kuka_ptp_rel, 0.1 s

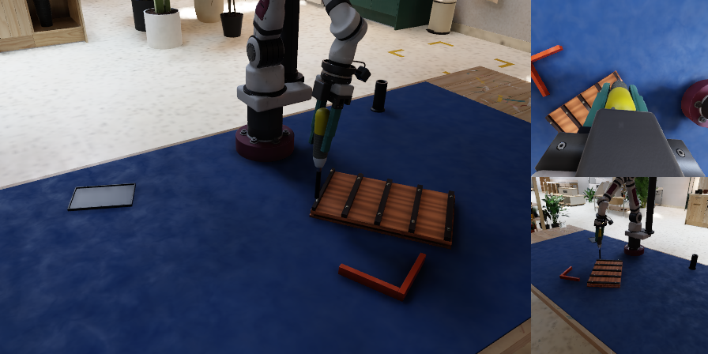R joints 2 12 117 -32 59 82, 330 -63 184, 1 -21 -98, -100 0 -1, 33. Camera 1036 -634 653, -72 45 -53, 52 85 1

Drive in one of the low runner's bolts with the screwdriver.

PTP_REL {A1 -0.09, A2 0.06, A3 0.29, A4 0.04, A5 -0.38, A6 0.32}
GRIP(22.8)
